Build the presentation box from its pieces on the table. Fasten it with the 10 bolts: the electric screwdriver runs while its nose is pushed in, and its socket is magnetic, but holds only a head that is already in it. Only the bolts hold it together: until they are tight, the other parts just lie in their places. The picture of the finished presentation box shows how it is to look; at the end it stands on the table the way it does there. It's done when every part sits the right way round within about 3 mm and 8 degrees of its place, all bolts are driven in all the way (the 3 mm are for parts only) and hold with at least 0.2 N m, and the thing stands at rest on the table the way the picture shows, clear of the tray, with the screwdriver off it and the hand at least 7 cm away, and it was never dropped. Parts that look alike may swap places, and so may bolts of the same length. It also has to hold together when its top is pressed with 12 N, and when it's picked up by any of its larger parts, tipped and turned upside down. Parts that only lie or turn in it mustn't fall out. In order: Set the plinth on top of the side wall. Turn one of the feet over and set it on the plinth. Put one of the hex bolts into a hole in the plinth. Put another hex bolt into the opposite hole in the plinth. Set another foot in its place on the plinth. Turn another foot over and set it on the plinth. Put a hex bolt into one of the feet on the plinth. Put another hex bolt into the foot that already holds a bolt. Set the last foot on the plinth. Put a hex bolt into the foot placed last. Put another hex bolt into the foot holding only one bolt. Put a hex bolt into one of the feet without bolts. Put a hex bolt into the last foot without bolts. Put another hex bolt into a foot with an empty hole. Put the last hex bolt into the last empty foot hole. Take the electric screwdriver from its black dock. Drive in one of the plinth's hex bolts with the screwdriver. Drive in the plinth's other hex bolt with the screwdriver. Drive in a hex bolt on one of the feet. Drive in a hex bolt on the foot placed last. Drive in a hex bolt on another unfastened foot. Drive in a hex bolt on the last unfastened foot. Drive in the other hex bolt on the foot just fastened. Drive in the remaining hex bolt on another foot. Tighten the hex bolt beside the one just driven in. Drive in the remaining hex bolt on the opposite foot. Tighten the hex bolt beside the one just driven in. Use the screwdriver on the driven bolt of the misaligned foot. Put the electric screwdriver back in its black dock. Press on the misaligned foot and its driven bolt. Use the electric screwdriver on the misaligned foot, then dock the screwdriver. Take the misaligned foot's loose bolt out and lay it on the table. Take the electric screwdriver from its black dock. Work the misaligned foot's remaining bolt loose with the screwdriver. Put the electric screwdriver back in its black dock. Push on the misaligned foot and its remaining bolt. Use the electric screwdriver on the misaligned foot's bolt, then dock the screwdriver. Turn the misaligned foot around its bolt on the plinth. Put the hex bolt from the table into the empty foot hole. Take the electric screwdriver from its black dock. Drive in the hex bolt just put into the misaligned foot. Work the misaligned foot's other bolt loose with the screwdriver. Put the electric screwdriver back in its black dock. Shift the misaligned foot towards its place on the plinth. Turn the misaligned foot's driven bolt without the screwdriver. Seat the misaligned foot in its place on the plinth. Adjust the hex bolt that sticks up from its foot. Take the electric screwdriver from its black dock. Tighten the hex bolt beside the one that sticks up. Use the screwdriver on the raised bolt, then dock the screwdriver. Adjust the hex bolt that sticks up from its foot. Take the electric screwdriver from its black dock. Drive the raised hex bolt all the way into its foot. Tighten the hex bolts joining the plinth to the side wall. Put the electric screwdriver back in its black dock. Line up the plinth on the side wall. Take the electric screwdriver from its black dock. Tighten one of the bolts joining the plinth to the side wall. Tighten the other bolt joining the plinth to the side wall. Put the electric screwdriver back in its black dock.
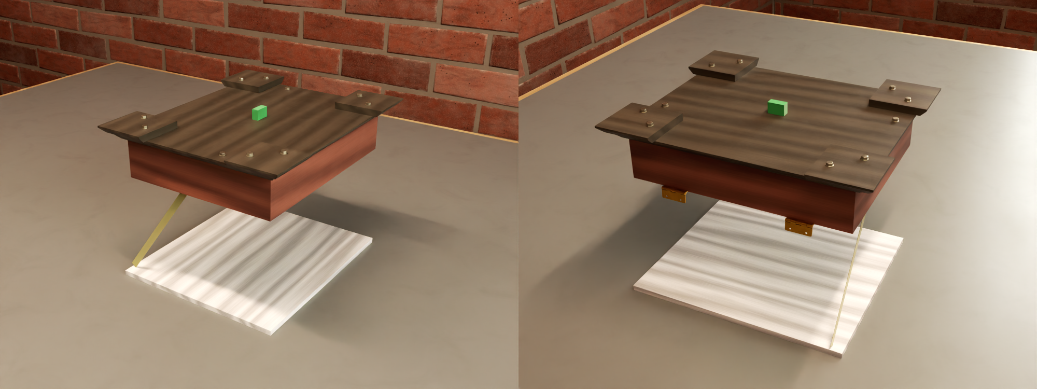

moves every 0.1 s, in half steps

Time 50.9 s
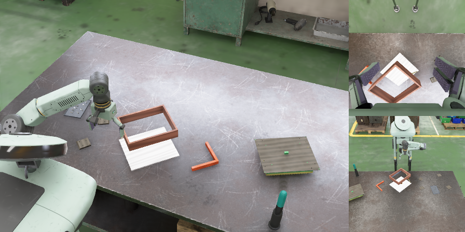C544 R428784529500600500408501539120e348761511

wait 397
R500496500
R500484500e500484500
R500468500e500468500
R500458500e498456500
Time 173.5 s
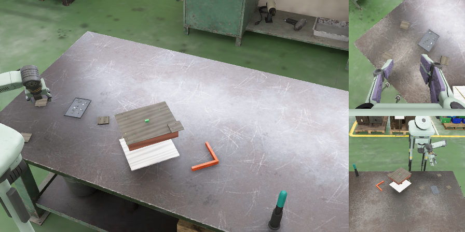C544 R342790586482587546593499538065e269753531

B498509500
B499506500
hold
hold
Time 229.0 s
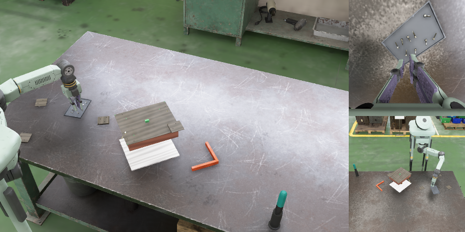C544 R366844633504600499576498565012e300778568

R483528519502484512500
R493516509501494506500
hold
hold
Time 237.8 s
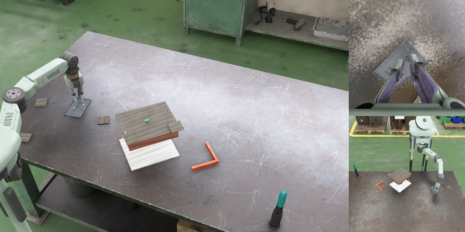C544 R363846654500600500585500553015e320782574

R502498498500568500500
R502500498500570500500
R502500498500570500500
R502500498500570500500
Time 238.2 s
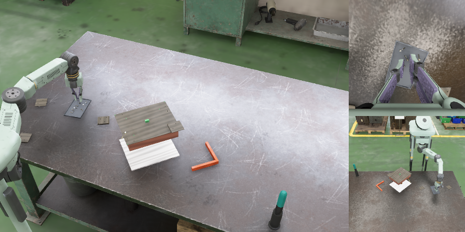C544 R364846653500600500600500509013e320782574

R504500497498570500500
R504500497498570500500
R504500497500570500500
R502500500500572500500
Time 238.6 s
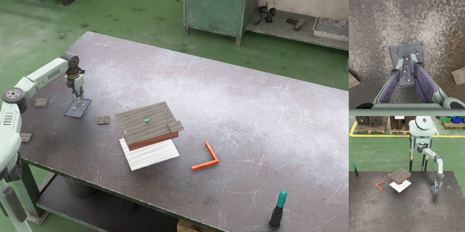C544 R365846652500600500589500454013e320783574

R502500500500570500500
R504502497500570500500
R502500498500570500500
R502500500500570500500
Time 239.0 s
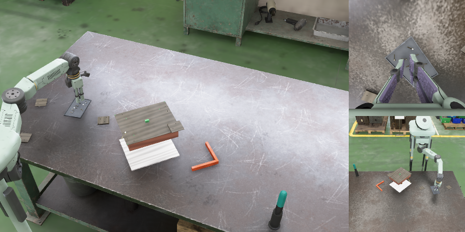C544 R365846652500600500556500417013e320783574

R502500500500570500500
R504500497500568500500
R502500498500570500500
R502500500500570500500
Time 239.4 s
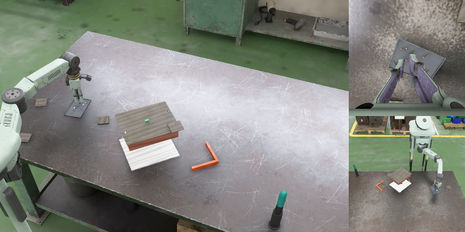C544 R366846652500600500510500400013e320784574

R502500500500570500500
R504500497500568500500
R502502498500564500500
R502504498500552500500
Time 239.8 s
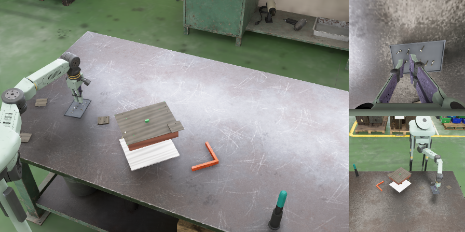C544 R366846651500600500462500408013e319784574

R502506500500538500500
R500508500500524500500
R500506500500510500500
R500504498500504500500
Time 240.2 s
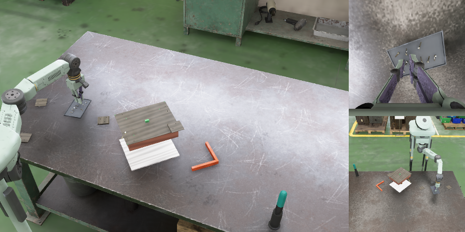C544 R366847651500600500445500417013e319785574

hold
hold
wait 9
R500502500500500500503
R500506500
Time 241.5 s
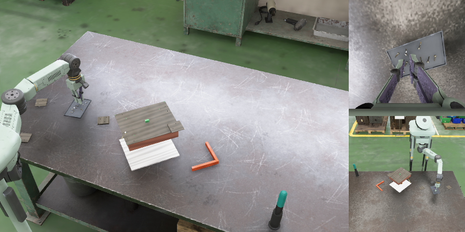C544 R366847651500600500444500417013e319785574

R500510500500498500500
R502516500500498500494
R502518500
R502518498
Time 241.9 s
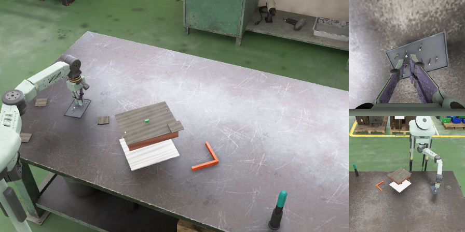C544 R366850651500600500445500416009e319786574

R500514500
R498510500
R500508500
R500506500
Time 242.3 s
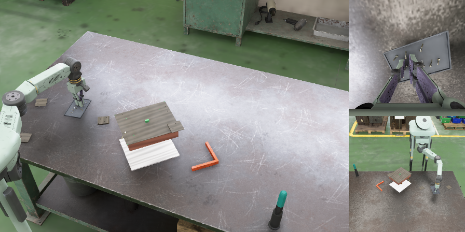C544 R366853651500600500445500416010e319787574

hold
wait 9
R500504500500500500490
hold
hold
